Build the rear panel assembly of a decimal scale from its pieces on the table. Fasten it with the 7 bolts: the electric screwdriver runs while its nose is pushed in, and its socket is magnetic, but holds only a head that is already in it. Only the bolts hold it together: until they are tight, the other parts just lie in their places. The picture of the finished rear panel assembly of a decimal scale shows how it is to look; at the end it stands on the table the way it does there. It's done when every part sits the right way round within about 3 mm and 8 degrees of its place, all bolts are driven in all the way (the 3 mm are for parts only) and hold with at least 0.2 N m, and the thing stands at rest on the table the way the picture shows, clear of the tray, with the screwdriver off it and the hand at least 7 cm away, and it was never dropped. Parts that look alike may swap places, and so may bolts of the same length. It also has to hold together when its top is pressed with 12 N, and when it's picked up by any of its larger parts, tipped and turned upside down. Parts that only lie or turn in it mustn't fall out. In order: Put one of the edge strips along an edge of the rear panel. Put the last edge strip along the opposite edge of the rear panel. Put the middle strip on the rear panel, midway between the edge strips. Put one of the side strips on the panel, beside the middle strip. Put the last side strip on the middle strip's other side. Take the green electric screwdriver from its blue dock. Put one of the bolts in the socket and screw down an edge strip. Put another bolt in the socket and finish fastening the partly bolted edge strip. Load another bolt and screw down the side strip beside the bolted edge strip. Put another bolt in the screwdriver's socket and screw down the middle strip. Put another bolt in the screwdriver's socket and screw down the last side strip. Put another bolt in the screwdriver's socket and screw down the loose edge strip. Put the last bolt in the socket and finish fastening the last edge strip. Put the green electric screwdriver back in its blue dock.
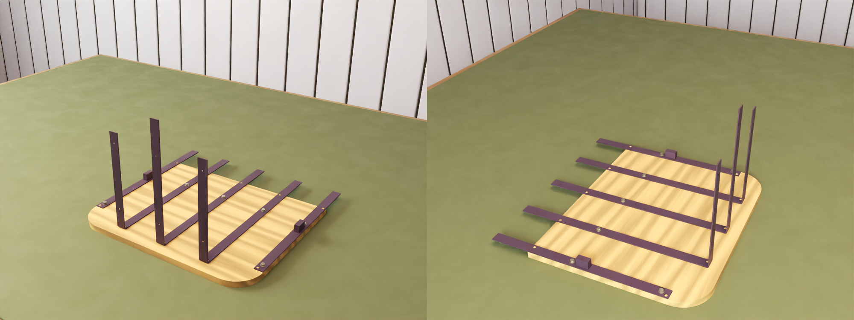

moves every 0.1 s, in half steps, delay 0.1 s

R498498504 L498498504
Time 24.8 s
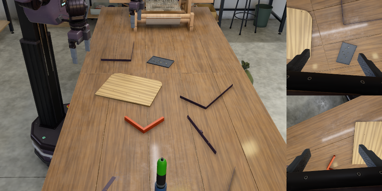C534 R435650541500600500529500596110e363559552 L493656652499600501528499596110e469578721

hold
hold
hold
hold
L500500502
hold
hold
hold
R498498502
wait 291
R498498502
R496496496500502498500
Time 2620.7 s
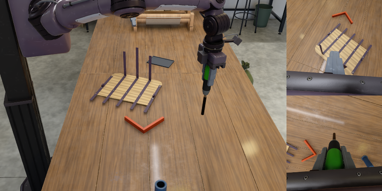C534 R551643463499600501527501404030e475561439 L492648612515570430402499478000e406593655

B457464440
B463468447
B469474457
B477481468
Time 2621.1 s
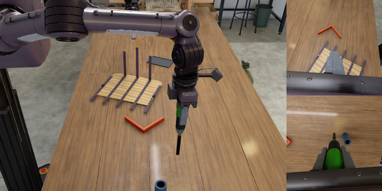C534 R522644416500600501510501400030e446561409 L490648574502571429400499496000e414593633

B487488481
B495495493
hold
hold
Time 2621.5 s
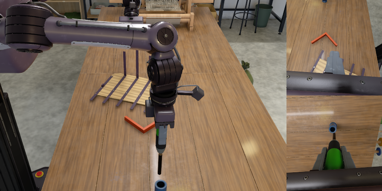C534 R513644405499600501505501400030e439561403 L488648564499570429400499501000e415593628

hold
hold
hold
hold
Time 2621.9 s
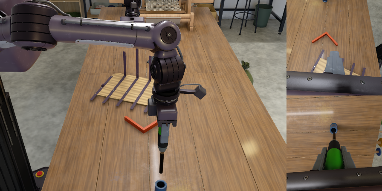C534 R513643406499600500505501400030e439561403 L488648565499570429400499501000e414593629

hold
hold
hold
hold
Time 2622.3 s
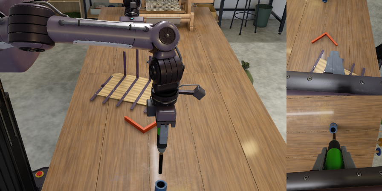C534 R513644405499600501505501400030e439561403 L488648564499570429400499501000e414593629

hold
hold
hold
hold
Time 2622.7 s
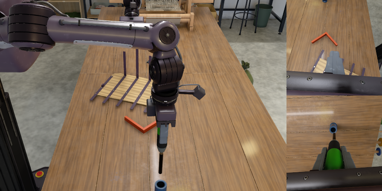C534 R513643405499600501505501400030e439561403 L488648564499570429400499501000e414593629

hold
hold
hold
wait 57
R498512504
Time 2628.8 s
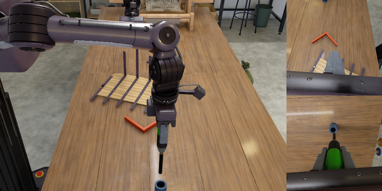C534 R513643405499600501505501400030e439561403 L488648564499570429400499501000e414593629

R499530506
R501540506500498500500
R501540506
R500534504
